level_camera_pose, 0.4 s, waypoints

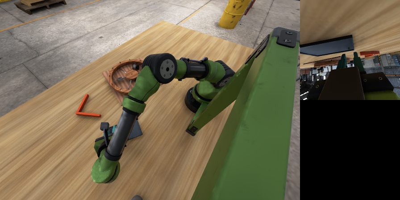R -180 495 157, -27 65 70, -93 0 -36, 24. Camera 534, 0 83 55, 100 0 0
R455624289473565570407500464024

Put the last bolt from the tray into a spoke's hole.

R455627289473565571407500464014
